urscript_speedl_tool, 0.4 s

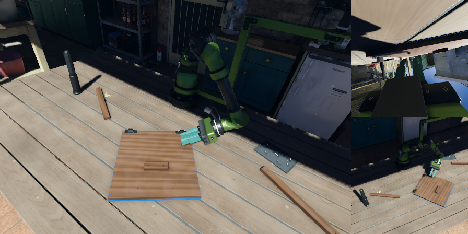R 79 545 551, -87 48 -3, 4 0 -100, 20. Camera 593, 5 62 78, 100 -8 0

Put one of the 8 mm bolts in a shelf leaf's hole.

speedl(in_tool([0.033, 0.006, 0.017, 0.07, 0.00, 0.03]), a=5)
rq_move(223)
